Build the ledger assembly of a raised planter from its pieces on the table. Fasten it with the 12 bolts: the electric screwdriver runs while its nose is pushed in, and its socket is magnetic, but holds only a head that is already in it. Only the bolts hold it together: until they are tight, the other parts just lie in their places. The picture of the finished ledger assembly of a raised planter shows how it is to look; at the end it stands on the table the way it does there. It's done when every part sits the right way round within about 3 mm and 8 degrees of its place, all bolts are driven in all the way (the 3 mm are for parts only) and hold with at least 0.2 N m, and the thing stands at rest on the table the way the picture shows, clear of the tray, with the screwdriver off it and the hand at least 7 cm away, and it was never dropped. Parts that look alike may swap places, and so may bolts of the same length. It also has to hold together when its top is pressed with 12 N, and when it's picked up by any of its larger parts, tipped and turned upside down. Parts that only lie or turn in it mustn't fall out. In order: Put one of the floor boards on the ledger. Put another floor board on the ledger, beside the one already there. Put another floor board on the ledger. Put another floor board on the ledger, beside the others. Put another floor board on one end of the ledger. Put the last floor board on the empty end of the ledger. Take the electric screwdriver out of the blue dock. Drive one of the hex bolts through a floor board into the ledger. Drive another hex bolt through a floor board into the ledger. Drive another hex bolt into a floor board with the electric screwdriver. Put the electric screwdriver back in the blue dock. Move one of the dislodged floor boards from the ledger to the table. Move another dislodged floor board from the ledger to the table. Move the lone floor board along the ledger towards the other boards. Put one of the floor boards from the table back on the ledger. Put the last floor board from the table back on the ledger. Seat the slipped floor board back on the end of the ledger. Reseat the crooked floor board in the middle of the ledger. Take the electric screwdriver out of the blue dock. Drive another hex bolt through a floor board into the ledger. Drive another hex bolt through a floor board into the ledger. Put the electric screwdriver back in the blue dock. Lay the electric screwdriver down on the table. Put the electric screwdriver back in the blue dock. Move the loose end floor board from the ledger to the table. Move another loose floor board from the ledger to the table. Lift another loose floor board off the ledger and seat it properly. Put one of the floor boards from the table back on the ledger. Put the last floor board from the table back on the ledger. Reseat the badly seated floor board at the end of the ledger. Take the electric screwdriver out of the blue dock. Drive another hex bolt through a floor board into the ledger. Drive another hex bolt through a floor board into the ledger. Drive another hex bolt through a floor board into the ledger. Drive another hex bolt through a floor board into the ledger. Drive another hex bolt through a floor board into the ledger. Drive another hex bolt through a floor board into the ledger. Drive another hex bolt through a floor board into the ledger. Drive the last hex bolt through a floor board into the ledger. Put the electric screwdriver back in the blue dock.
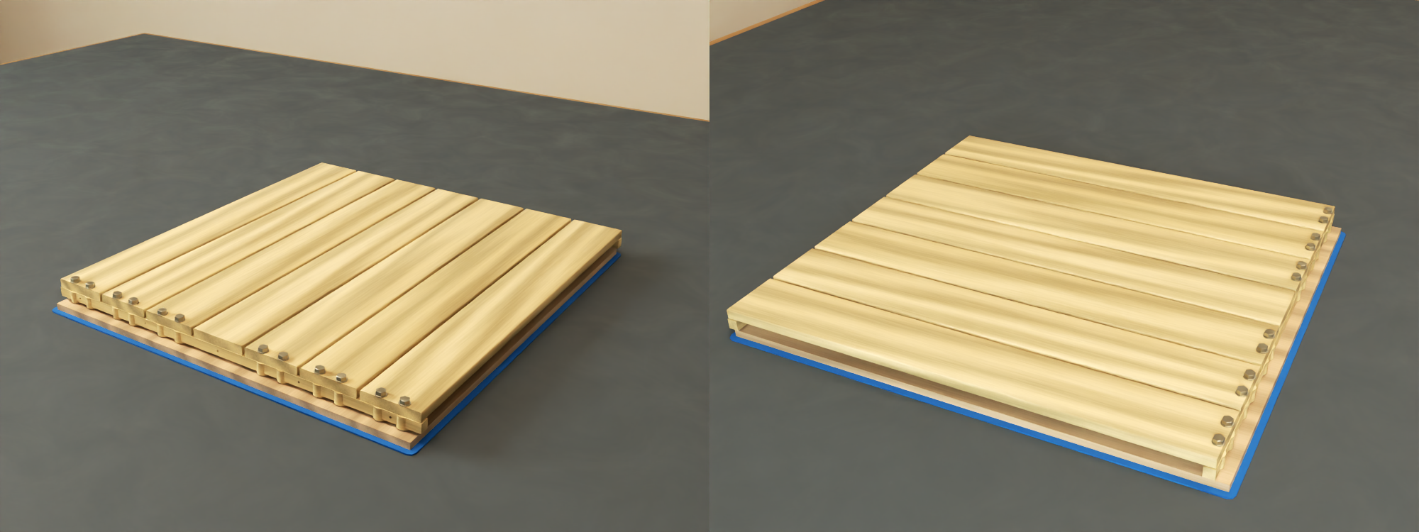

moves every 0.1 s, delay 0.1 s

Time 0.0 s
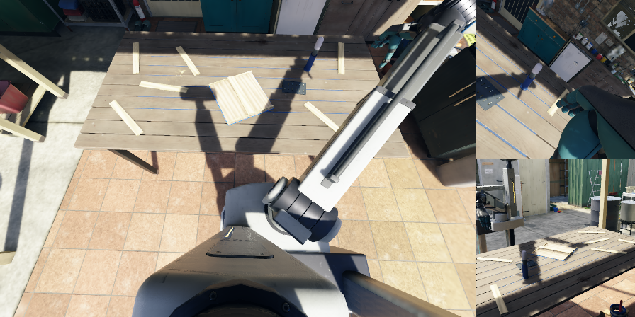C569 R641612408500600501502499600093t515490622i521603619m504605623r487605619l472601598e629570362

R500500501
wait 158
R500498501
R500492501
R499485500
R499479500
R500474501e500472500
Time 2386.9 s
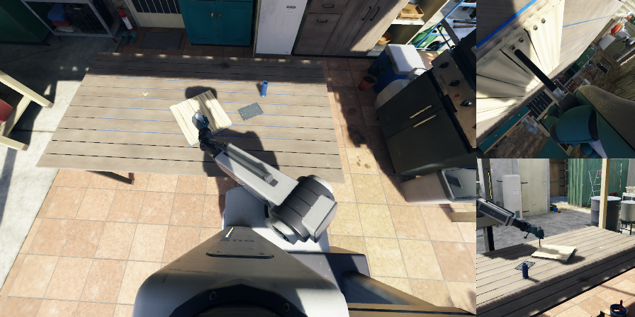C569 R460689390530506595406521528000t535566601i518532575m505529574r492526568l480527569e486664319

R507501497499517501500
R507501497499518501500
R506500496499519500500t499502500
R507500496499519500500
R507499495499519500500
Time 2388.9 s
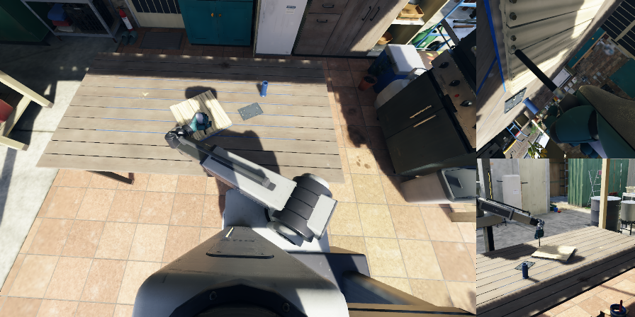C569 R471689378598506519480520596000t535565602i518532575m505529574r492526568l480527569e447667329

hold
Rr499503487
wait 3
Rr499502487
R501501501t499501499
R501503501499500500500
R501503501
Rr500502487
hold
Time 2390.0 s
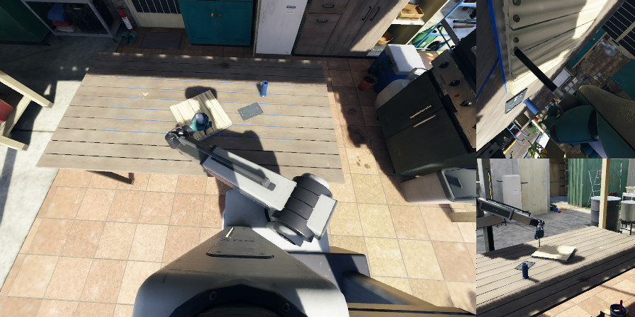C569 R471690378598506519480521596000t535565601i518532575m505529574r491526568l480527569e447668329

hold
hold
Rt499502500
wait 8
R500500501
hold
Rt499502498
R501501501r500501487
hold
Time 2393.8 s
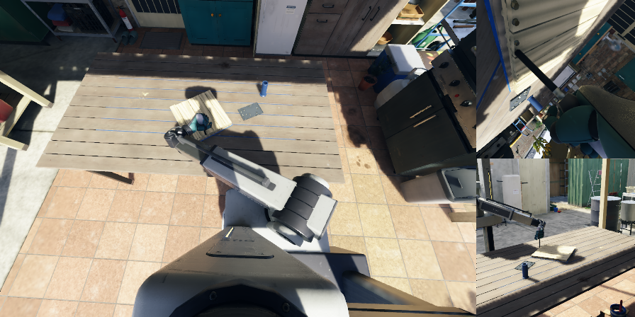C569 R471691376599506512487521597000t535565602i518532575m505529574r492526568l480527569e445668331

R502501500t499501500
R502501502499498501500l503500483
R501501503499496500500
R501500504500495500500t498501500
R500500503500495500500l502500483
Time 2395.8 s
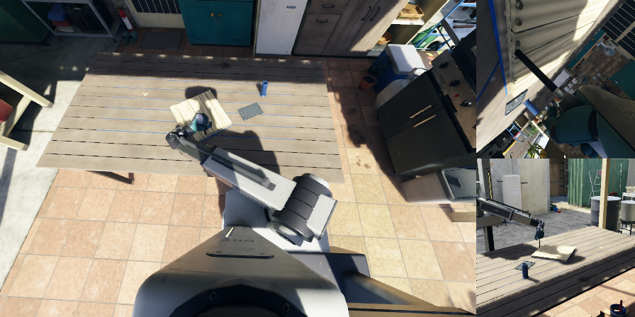C569 R471691378598506520479521596000t535565602i518532575m505529574r492526568l480527569e447669330

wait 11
R501499501
hold
Rr500501488
Rt499501500
hold
hold
hold
R500500506499489501500
R498501515500466501500t498502499
R494501521500448501500
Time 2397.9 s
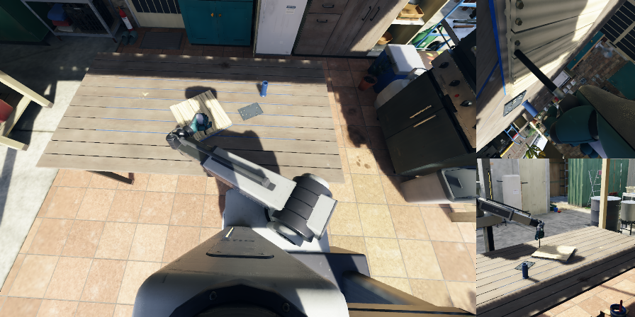C569 R470691382591506541459521589000t535564602i518532575m505529574r492526568l480527569e455668325

R487500520500440500500l503500484
R487501513500450500500
R495501504500473500500
R500501501500491500500t498502499
Rt499501499l502500484
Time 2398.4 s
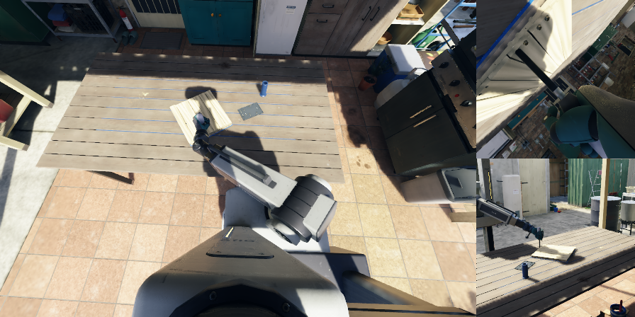C569 R463691388547507588413521545000t535565602i518532575m505529574r492526568l481527569e480666319

Rt499501500
Rr499502488
hold
Rl502500484
Rt499501499
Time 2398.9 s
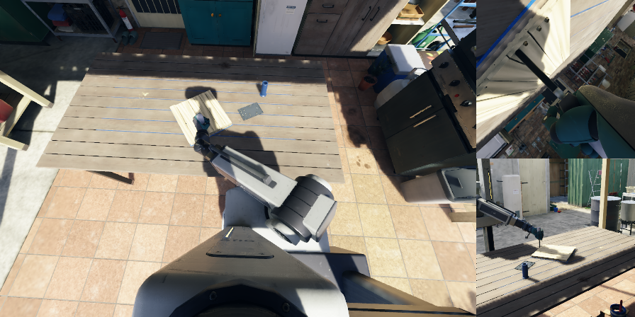C569 R463691388547507588413520544000t535565602i518532575m505529574r491526568l480527569e480666319

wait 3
R501499501
R501497501r500502489
hold
R501496501
R502494500
R502493500
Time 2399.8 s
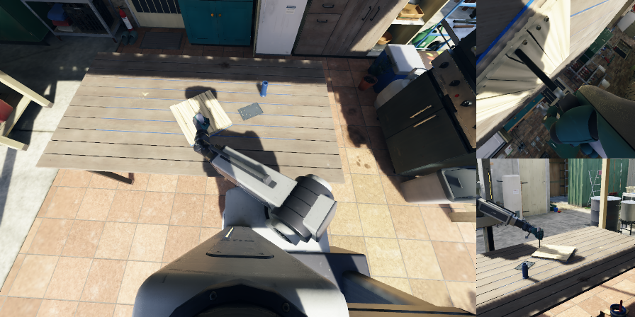C569 R463690388547506588413521545000t535565602i518532575m505529574r492526568l481527569e481665318

hold
Rl502500484
Rt498502499
hold
hold
hold
hold
Rt498502499
hold
Rt498503499
Rr499501489
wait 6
Rt498503498
hold
hold
Rr500501489
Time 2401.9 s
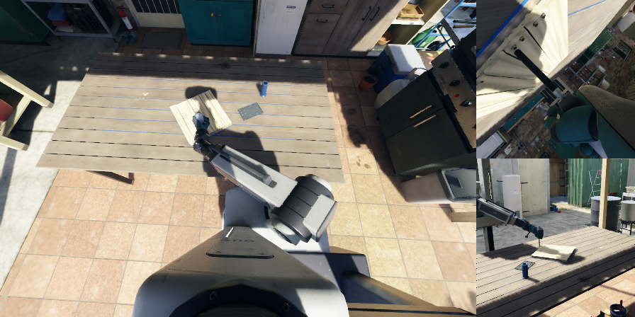C569 R463688388546506588413521544000t534565602i518532575m505529574r491526568l480527569e481664318

Rl503500484
hold
hold
hold
Rl502500484
hold
hold
hold
hold
hold
hold
hold
Rr500501490
Rl502500485
hold
hold
hold
hold
hold
hold
Rr499501490
hold
hold
R501499501
hold
hold
hold
hold
Rr500501490
hold
hold
hold
hold
hold
Rt497503498
hold
hold
hold
Rt498502499
hold
Rt499502499
hold
hold
hold
hold
hold
Rt499502499
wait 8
Rt499502500
hold
hold
Rt499502499
Rt499502498
hold
hold
hold
hold
hold
hold
R501500501500503500500
R502499501500505501500
R501499501499504501500t500502499
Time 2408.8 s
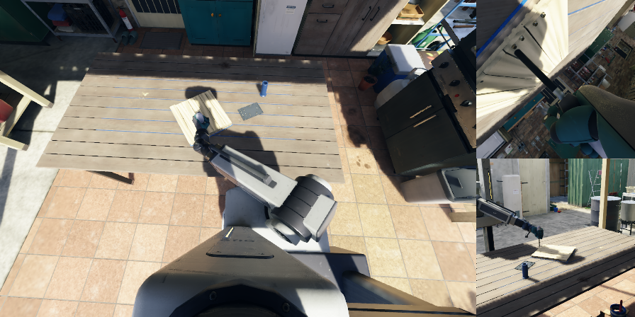C569 R463689388549505587414521547000t535565602i518532575m505529574r492526568l480527569e479665318

hold
hold
R501500501500500500500
hold
hold
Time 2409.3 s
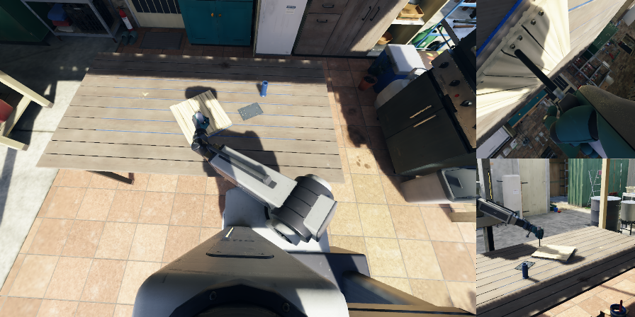C569 R463689388551506586415521549000t536565602i518532575m505529574r492526568l480527569e478665318

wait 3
Rt499503499
hold
hold
Rt498502498
R501501500
R500503500
R500503500
Rr499501491
hold
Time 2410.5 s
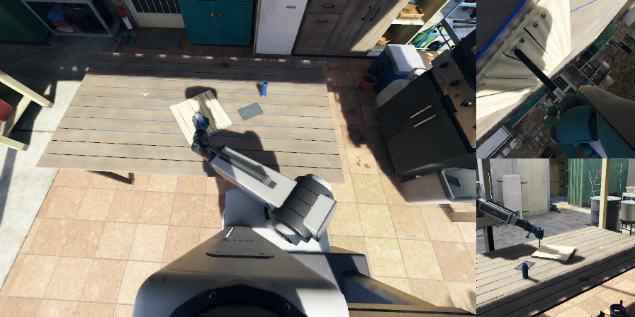C569 R463690388551506586415521549000t535566601i518532575m505529574r492526568l480527569e478666318

hold
hold
Rt499502500
hold
Rr500501490
Rt499502499
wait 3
R500500501
hold
R501500501
R502500501
R502501501t499502498
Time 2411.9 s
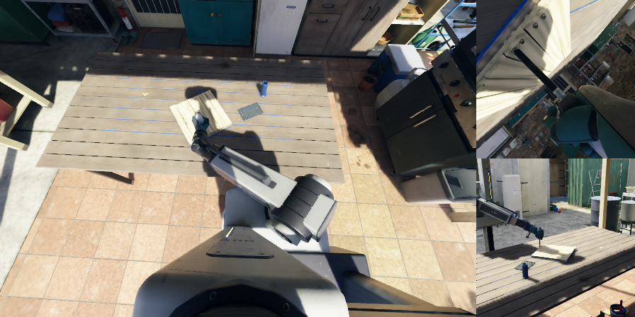C569 R463690388551506586415521549000t535565602i518532575m505529574r492526568l480527569e478666318

hold
hold
R501500501
R501501501
hold
hold
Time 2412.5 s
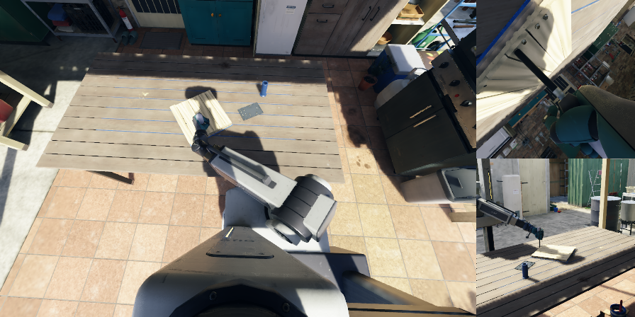C569 R463691388551506586415521549000t535566601i518532575m505529574r492526568l481527569e478666318

hold
hold
Rt498502500
hold
hold
Rt499502499
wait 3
R501500501
R501501501
R501502500499502501500
R502502500499504501500
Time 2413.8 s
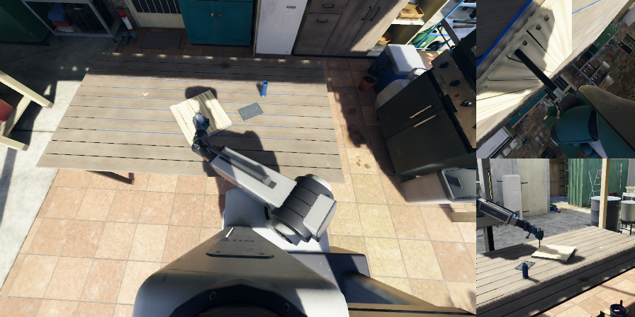C569 R463691388552506585416520550000t535565602i518532575m505529574r492526568l480527569e478667318

R502502499500505500500t499502498l502500485
R502501498500505500500
R502501499500505500500
R503501499500504500500l502500485
R502501500500501500500
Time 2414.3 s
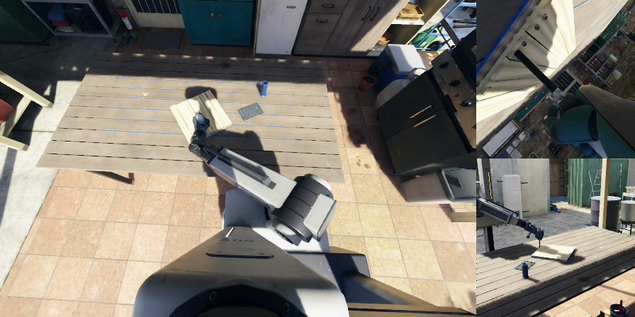C569 R464691387559506581420520557000t535566601i518532575m505529574r491526568l480527569e474667318

R500501502500497500500
R499501503500495500500t499500500
R499501502500495499500t499500501
R499501502500496499500
R498500502500496500500t498501500
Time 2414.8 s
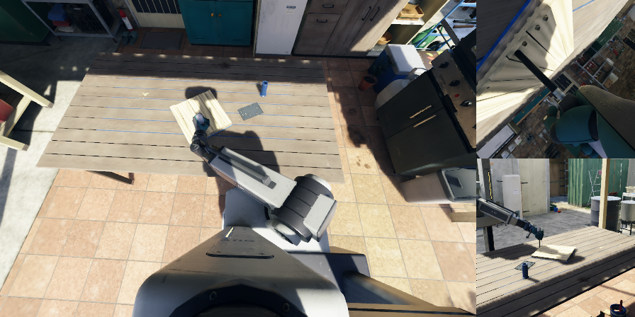C569 R463691388553506584417521551000t535565602i518532575m505529574r491526568l480527569e477667319

R498501501500495500500
R499501501500495500500
R500500501500495500500
R500500501500495500500t498502499
R501501501
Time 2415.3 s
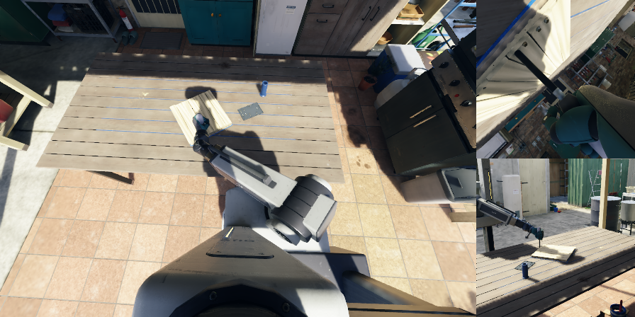C569 R462691388545506589412521543000t535565602i518532575m505529574r491526568l480527569e480666318

Rt499501500
R502500501500501500500
R502500501500503500500t500501500r501501490
R502500501500505500500
R502501500500505500500t499501499l503501484
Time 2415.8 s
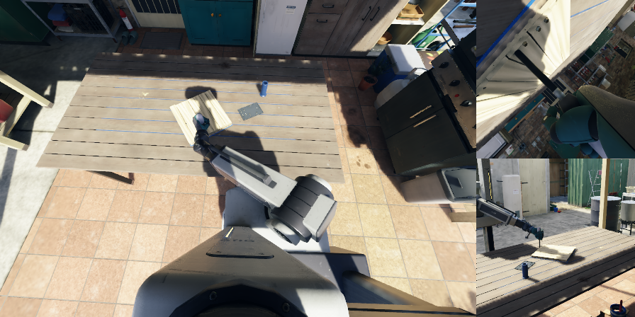C569 R463691388549507587414521547000t535564603i518532575m505529574r492526568l480527569e479666319

R501500499
hold
Rt498502499r500501490
hold
hold
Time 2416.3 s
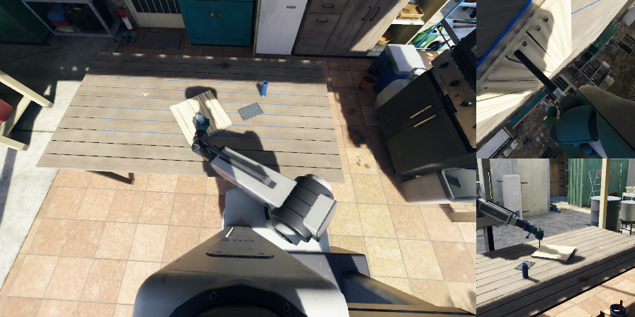C569 R463691388551506586415521549000t535565602i518532575m505529574r492526568l481528569e478666318

hold
R501501501t498502499r499501490l502500485
hold
hold
hold
hold
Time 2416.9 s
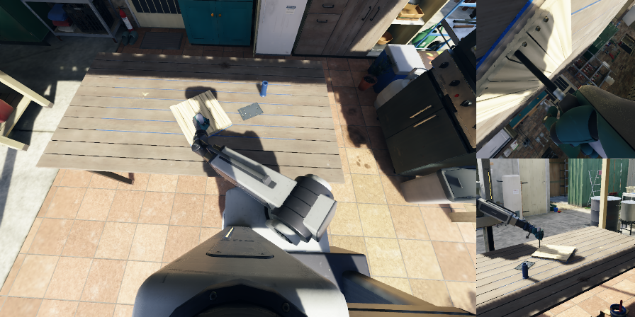C569 R463691388551507586415521549000t535565602i518532575m505529574r491526568l480527569e478666319

Rl502500485
Rt498503499
Rr500501490
hold
hold
Rr501501490l502500484
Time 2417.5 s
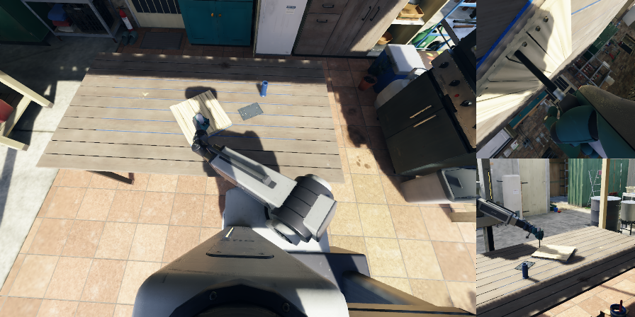C569 R463691388551507586415521549000t534565602i518532575m505529574r491526568l480527569e478666319

Rt498503498
hold
hold
Rl503500484
hold
hold
Rr500500490
hold
Rl502500484
hold
hold
hold
Rr500501490
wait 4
R501502501
R501502502t498502498
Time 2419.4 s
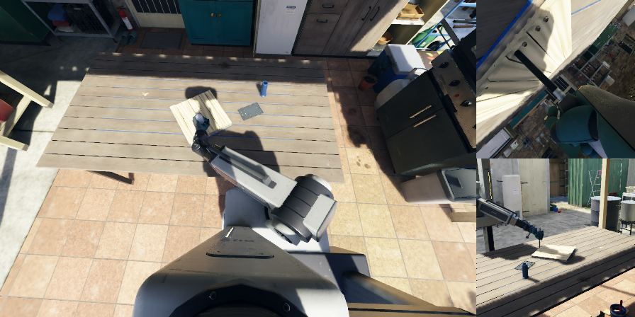C569 R463691388551507586415521549000t534565602i518532575m505529574r492526568l480527569e478667319

R501502502
hold
R501502501
R501503502
hold
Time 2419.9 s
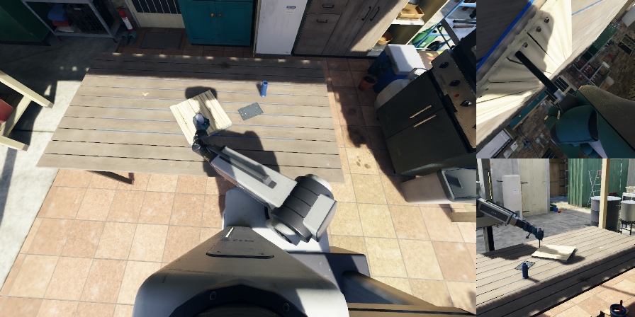C569 R463692388550507586415521548000t534566601i518532575m505529574r492526568l480528569e478667319

R502502501t498502500
R501500501500500500500
hold
R501501501501500499500
hold
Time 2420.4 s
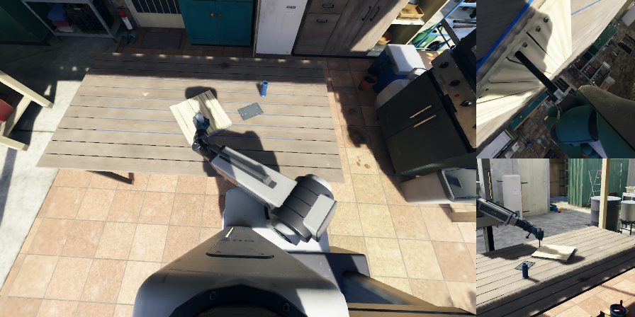C569 R463692388550508586415521548000t534565602i518532575m505529574r492526569l480528569e478666319

hold
Rt500501499l503500483
R501501501502501499500
hold
hold
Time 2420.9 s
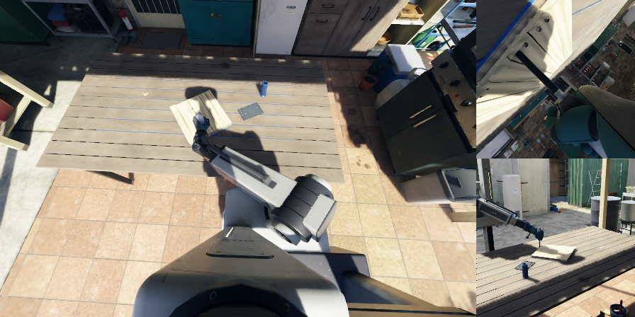C569 R463692388551507586415521549000t535565602i518532575m505529574r492526568l480527569e478667319

hold
Rt498501500
hold
hold
Rl502500483
Rt498502499r500500489
hold
hold
hold
hold
hold
hold
hold
Rt498503499
hold
Rl502499482
hold
hold
hold
Rl503500482
Rt498503498r500501490
hold
hold
hold
hold
Rt498502498
hold
hold
hold
Rl503500483
hold
hold
Rt498502500
Rr500502490
hold
Rt498502499
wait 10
Rr501501489
hold
Rt499502499l502500483
hold
Rr500501489
hold
hold
Rl503500483
hold
hold
hold
hold
Rr500501489
hold
hold
hold
R501501501501499499500
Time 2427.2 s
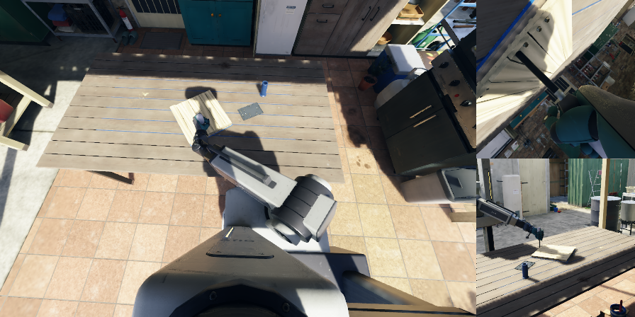C569 R463692388551507586415521548000t535565602i518532575m505529574r492526568l480527569e478667319

R500500502501496499500
R499500502501493500500l502500484
R498501502501492500500
R498501501501493499500
Rt499502498
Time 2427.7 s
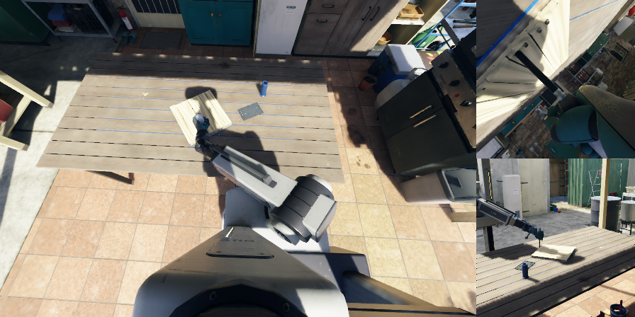C569 R461691389541507591410521539000t535565602i518532575m505529574r492526568l480527569e482666319

R501501501501498500500r499501489
hold
hold
Rt499501500r500501489
hold
Rl503500484
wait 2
R500501501501498500500t500501500
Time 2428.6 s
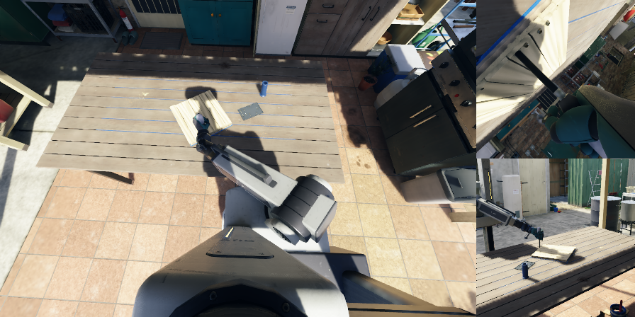C569 R461691389540507592410520538000t535565601i518532575m505529574r491526568l480527569e483666319

R498502501501495500500
R498502502501492499500r501501489
R499501502500492499500
R500501501500494500500t499502499
Rt499501499
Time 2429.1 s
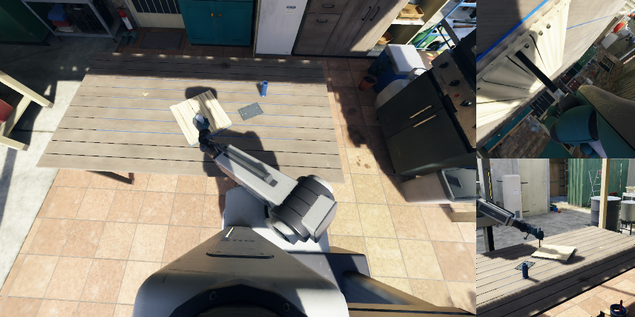C569 R460691389529507595406521527000t536565602i518532575m505529574r492526568l480527569e487666320

Rt499501500
hold
Rt498501500
hold
Rt498501499
Rt499501499r500500489
hold
hold
Rr500501489
hold
hold
hold
Rt498501499
hold
Rt498502499
hold
Rt498502500
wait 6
Rt498502498
hold
Rt498503498
hold
hold
Rl502500484
hold
hold
Rt498502500
Rr500502489
hold
Rl503500483
hold
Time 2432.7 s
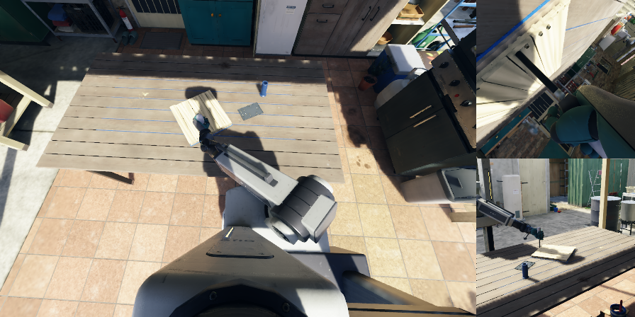C569 R460692389529507595406521527000t534565602i518532575m505529574r492526568l480527569e487666320

Rt498502498
hold
hold
Rr500501488
Rt498502499
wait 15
Rt499502500
hold
hold
Rt498502499
hold
hold
R501501501t498502498
R501500502
R501498502
R501498501t498502499
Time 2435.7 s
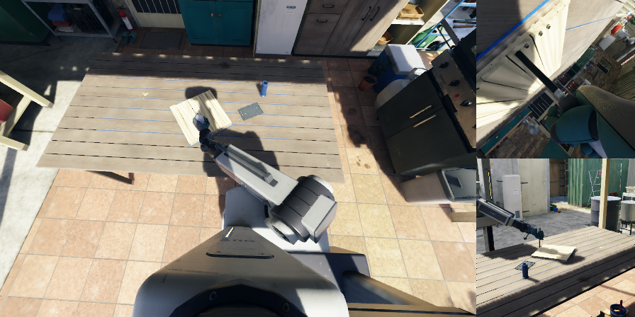C569 R460691390529507595406521527000t534565602i518532575m505529574r492526568l480527569e487666320

R502498501
hold
hold
hold
hold
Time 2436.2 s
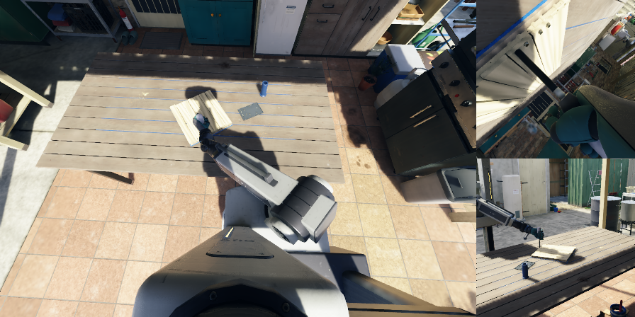C569 R460691389529506596406521527000t534565602i518532575m505529574r492526568l481527569e487666320

hold
R501499501
hold
hold
Rr499501488
hold
R501497501t499502499
hold
R501497501
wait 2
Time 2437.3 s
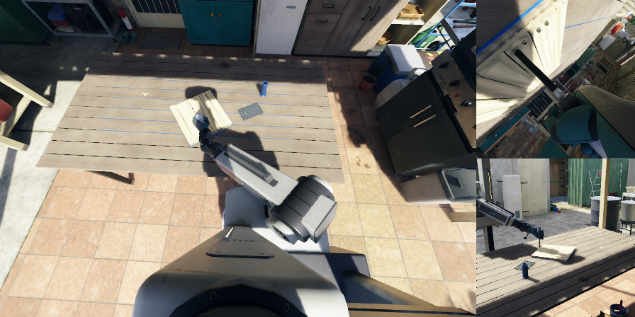C569 R460690389529506596406521527000t535565602i518532575m505529574r491526568l480527569e487665320

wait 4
Rt499502500
hold
hold
R502499501
R502497501t499502498
R501495501l502500483
R500496501r500502488
R500497501
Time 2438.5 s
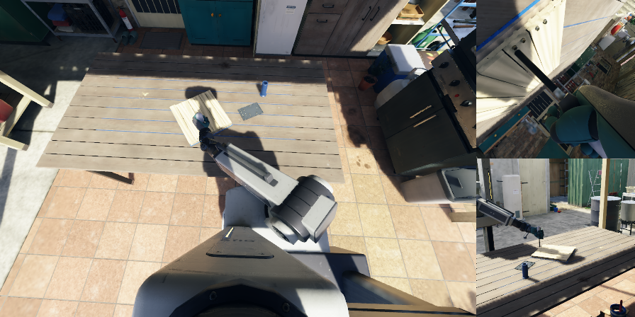C569 R460688389529506596406521527000t535565602i518532575m505529574r491526568l480527569e487664320

hold
Rt499502499
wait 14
Rr500501489
hold
hold
hold
hold
hold
Rr499501489
hold
hold
hold
hold
hold
hold
Rl503500483
hold
hold
Rr500502489
Rl502500483
hold
hold
hold
hold
hold
Rr500501488
hold
hold
hold
hold
hold
R501494501
R501486501
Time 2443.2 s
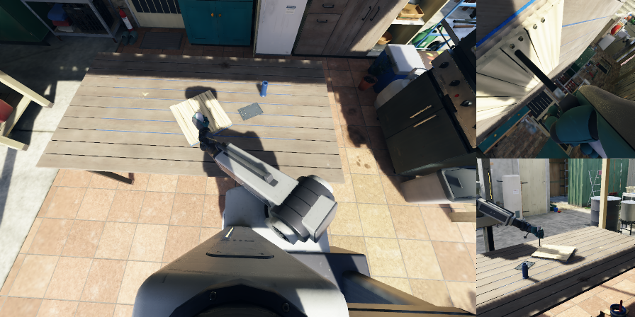C569 R460687389529506596406521527000t535565602i518532575m505529574r492526568l480527569e487663320

R501488501
R501494501
hold
hold
hold
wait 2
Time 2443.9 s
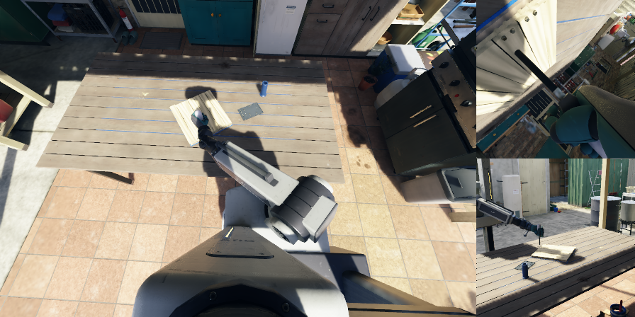C569 R460684390529506596406521527000t535565602i518532575m505529574r492526568l480527569e487660319

hold
Rr499501488
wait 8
Rt500502499
hold
Rr500501489
Rt499502499
hold
hold
hold
hold
hold
hold
Rt498502499
hold
hold
hold
hold
hold
hold
Rl503500482
hold
hold
hold
Rl502500482
hold
Rt499502498
Rl502500483
R501494503
R500485508500501500500
R503478515500504500500t499501500
R508476521500507501500
R517476526501510501500
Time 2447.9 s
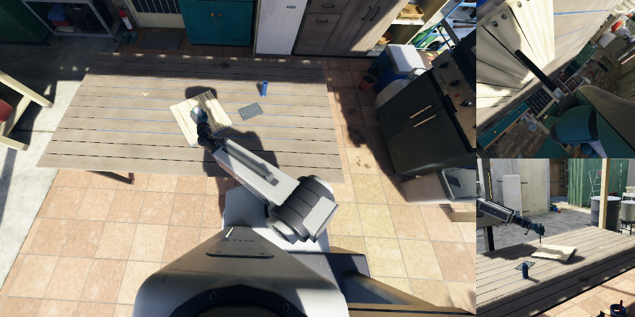C569 R461676395534505594408520533000t535566601i518532575m505529574r492526568l480527569e486654324

R527477528502511501500r500501488
R536480528501511500500
R541484527501512500500
R541486528501512500500
R539486532501511500500
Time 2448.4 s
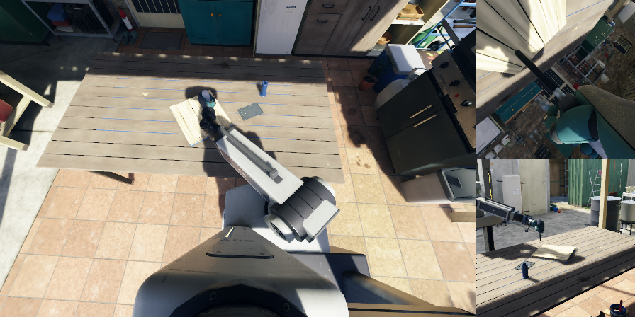C569 R478666408551503586415519550000t535565601i518532575m505529574r492526568l480527569e491647335

R538487535500511501500
R537490537500511501500
R538492537500510500500
R541493537500510500500t499501500
R542494536500510500500
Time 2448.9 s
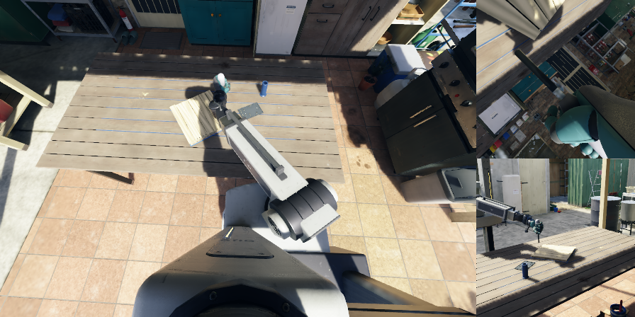C569 R501660429569503573428519567000t535565601i518532575m505529574r492526568l480527569e498644354

R541495534500510500500
R541497533500510501500
R542498533499510501500
R542501532499510501500
R542503530499510500500
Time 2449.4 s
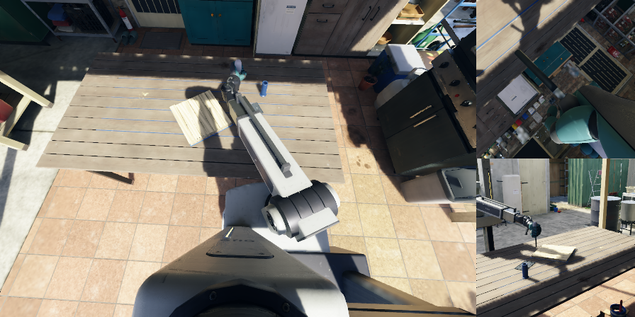C569 R521659445580503560441519578000t536565602i518532575m505529574r492526568l480527569e507643373

R542504529499511500500
R541503529499511501500r499501489
R539503527499510501500
R535505523498509501500t498502499
R530507517498508501500
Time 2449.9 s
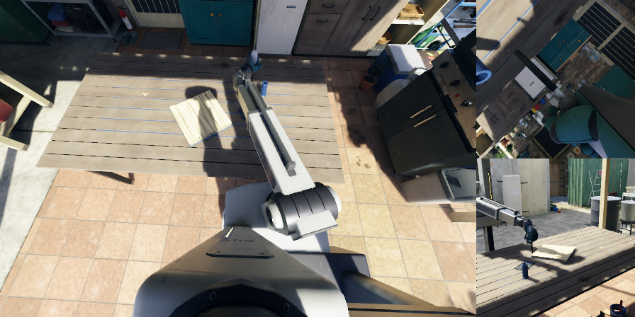C569 R545661460591505542458520589000t535565602i518532575m505529574r491526568l480527569e517644392

R522508511499507501500
R515506506499505501500r500501489
R506503503
Rt499502499l503500483
R500499500500500501500
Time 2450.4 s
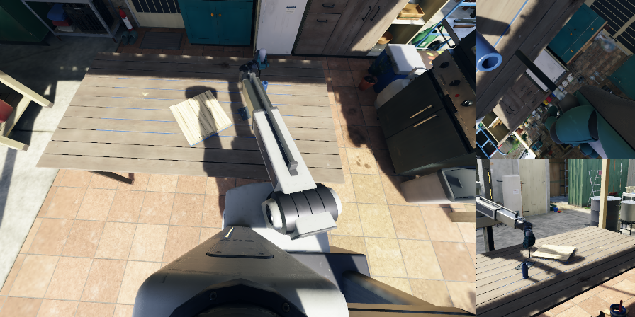C569 R551664463594506535465521591000t535565602i518532575m505529574r492526568l480527569e520646398

hold
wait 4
Rl502500483
hold
R506502500
R513504501
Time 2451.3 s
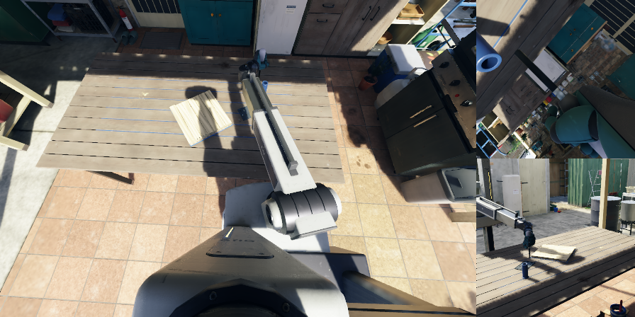C569 R552664463594506535465521591000t535565602i518532575m505529574r492526568l480527569e520646398

R517506502t499502498
R518507503
R519506503
R519505503
R514508502
